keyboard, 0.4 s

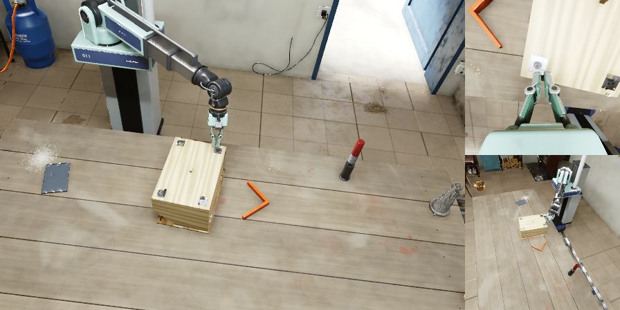R 29 1168 1075, 0 95 -32, -100 -3 -8, 6. Base. Camera 1339, 6 75 65, 100 -8 0

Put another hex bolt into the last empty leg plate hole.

> z14
